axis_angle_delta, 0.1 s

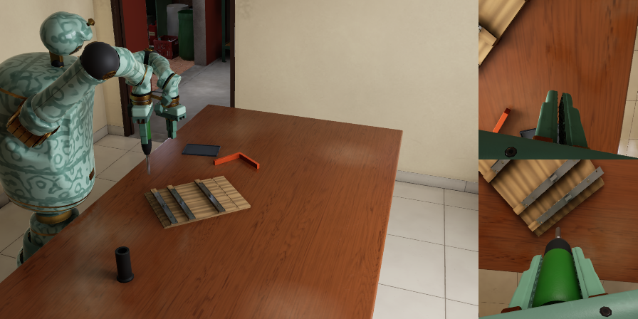R 363 -45 257, 2 0 -100, 0 -100 0, 34. L 411 210 155, 0 -1 -100, -82 57 0, 4. Base. Camera 673 -1543 937, 0 89 -45, 100 1 1

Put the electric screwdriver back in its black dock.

right position: 0.0 0.0 0.1; rotation: 0.91 -0.40 0.13 0.1; gripper: 0.0
left position: 0.0 0.0 0.0; rotation: -0.87 0.44 0.20 0.1; gripper: 0.7
base: -0.5 -1.6 -5.3
